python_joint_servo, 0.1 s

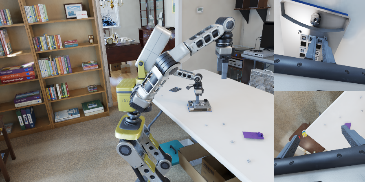R joints 148 24 -124 55 -44 115 -155, 442 -231 1277, 1 0 -100, -1 100 0, 110. L joints 58 79 -71 93 -96 78 -161, 396 459 808, 0 -1 -100, -8 100 -1, 17. Torso joints 363. Base. Camera 261 -1206 1580, -20 91 -37, 98 19 -8
right.servo_j([2.586, 0.419, -2.167, 0.965, -0.775, 2.015, -2.699])
right.gripper.move(0.110)
left.servo_j([1.007, 1.373, -1.241, 1.626, -1.683, 1.353, -2.815])
left.gripper.move(0.017)
torso.move(0.363)
base.move(0.000, 0.000, 0.000)

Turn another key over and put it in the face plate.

left.gripper.move(0.032)
